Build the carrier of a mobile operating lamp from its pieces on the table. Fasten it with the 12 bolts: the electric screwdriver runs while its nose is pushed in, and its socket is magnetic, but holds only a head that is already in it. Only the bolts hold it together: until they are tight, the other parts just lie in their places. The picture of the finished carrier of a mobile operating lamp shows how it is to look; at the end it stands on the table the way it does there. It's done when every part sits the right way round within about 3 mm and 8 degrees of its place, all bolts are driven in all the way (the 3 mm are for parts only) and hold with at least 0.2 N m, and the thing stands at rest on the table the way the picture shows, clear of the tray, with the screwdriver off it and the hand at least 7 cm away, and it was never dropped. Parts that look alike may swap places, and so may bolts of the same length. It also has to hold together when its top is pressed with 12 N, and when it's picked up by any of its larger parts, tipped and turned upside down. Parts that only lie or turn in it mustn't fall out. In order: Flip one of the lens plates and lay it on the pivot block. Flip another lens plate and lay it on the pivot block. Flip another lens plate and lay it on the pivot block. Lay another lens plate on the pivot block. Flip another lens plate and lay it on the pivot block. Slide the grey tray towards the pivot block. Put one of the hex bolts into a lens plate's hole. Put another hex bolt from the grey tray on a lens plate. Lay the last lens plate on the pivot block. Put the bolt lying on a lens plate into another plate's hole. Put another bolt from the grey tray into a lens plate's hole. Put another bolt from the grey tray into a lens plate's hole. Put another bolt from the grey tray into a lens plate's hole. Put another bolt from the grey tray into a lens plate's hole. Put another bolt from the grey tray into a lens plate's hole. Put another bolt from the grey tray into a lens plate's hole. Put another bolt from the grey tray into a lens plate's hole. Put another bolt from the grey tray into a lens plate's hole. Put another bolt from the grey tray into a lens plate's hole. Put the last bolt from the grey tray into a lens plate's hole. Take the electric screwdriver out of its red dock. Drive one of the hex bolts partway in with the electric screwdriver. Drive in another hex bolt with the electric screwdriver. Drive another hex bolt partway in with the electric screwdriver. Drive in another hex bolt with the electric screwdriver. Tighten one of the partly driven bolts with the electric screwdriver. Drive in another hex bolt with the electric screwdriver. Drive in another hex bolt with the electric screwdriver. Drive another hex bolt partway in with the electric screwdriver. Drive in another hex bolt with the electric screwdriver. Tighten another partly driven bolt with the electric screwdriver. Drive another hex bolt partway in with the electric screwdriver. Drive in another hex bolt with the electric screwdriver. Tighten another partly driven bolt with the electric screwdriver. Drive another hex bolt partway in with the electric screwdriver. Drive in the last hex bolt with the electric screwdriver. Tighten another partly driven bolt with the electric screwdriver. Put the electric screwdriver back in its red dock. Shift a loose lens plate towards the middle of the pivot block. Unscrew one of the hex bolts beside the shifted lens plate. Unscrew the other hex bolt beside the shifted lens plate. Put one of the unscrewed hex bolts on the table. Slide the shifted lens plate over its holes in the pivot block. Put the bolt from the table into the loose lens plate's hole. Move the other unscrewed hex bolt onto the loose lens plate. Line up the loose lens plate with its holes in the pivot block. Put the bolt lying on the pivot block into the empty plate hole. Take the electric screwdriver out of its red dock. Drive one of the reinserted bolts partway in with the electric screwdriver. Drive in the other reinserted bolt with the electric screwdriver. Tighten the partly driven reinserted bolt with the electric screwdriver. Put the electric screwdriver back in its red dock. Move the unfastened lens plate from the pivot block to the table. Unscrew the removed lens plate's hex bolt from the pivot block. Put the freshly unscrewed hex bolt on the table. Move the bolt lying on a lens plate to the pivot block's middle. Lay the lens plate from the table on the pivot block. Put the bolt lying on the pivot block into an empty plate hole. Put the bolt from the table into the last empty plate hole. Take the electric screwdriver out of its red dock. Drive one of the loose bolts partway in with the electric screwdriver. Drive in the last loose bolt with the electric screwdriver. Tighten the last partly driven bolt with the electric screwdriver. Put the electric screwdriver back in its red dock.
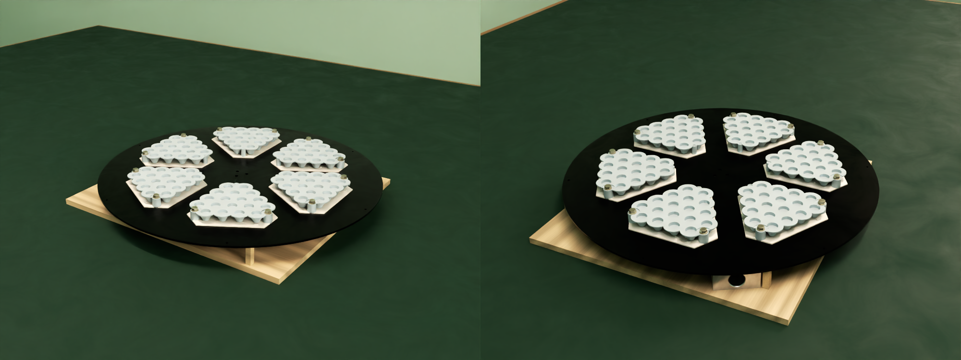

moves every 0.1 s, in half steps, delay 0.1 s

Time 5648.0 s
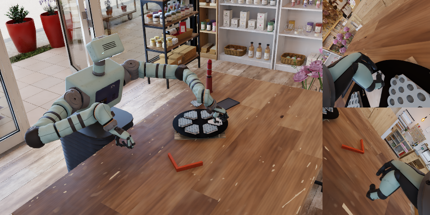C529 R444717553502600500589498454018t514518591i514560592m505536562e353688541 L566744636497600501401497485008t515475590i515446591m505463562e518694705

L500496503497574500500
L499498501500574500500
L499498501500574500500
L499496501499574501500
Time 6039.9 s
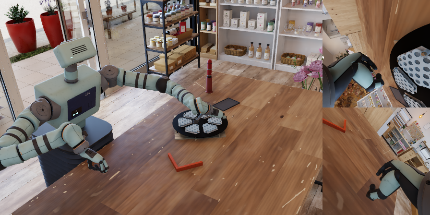C529 R420717514502600500589498454018t514518591i514560592m505536562e328686504 L562729627519562576406488533006t515474591i515447592m505463562e490694666

L483490486466504511500
L485490484466504511500
L486490486466502511500
L486490486467502512500
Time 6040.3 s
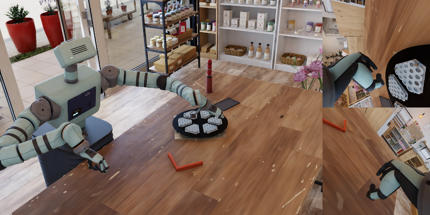C529 R420717514502600500589498454018t514518591i514560592m505536562e328686504 L558728623515581556408490538006t515474591i515447592m505463562e491693672

L485490484467502512500
L483490486467502512500
L485488487467504512500
L486490486467504512500
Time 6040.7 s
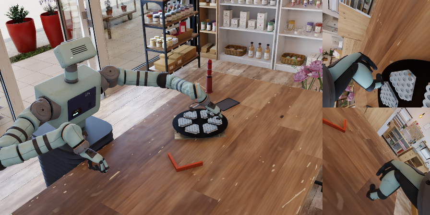C529 R420717514502600500589498454018t514518591i514560592m505536562e328686504 L555727618507594534410491543006t515474591i515447592m505463562e490693678

L487494487466502514500
L485500487467502515500
L483502486467504515500
L483502486467504515500
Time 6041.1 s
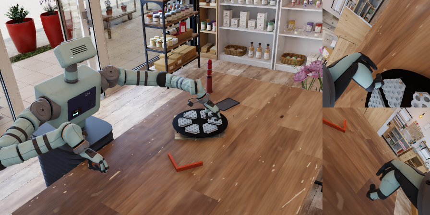C529 R420717514502600500589498454018t514518591i514560592m505536562e328686504 L552727614497600510412493547006t515474591i515447592m505463562e489695683

L483502486470502515500
L485502487470502515500
L486502489472504514500
L489502491479502510500
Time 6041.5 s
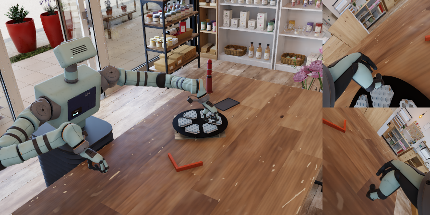C529 R420717514502600500589498454018t514518591i514560592m505536562e328686504 L549728611486598487414494550006t515474591i515447592m505463562e488698686

L493500493486500506500
L496498496
hold
hold
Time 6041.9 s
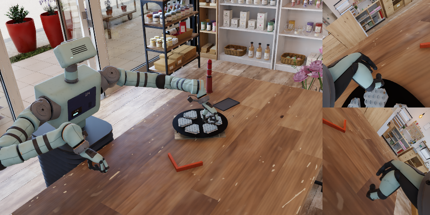C529 R420717514502600500589498454018t514518591i514560592m505536562e328686504 L548729609484597481414495551006t515474591i515447592m505463562e487699687

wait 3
B500505500
B500514500
L500498506 B500525499
B500536499
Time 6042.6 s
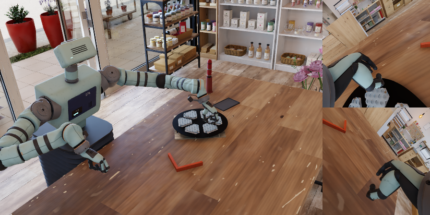C529 R422718516502600500589498454018t514518591i514560592m505536562e332686508 L550728612484597482414495551006t515474591i515447592m505463562e491699692

B500546500
B500553500
B500559499
B500562499
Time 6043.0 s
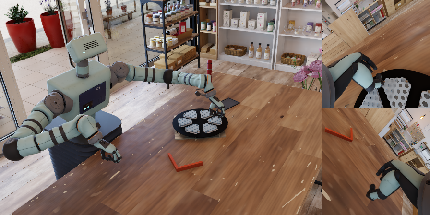C529 R436717534502600500589498454018t514518591i514560592m505536562e345686527 L563729629484597481414495551006t515474591i515447592m505463562e505699710

B500564499
B500563499
B500560499
B500554500
